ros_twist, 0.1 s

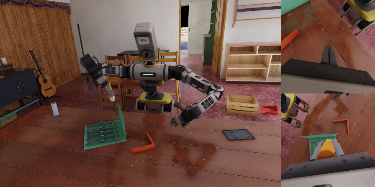R 509 -120 1070, -28 35 -89, 79 62 -1, 33. L 378 210 828, -48 -59 -65, -78 62 1, 1. Base. Camera 1347 304 1417, -89 -27 -37, -26 96 -6

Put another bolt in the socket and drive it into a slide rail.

right_twist: {linear: {x: -0.097, y: 0.189, z: 0.009}, angular: {x: -0.13, y: -0.14, z: 0.12}}
right_gripper: {position: 0.023}
left_twist: {linear: {x: 0.006, y: -0.220, z: 0.010}, angular: {x: -0.42, y: 0.30, z: 0.14}}
left_gripper: {position: 0.000}
cmd_vel: {linear: {x: 0.000, y: 0.000}, angular: {z: 0.00}}
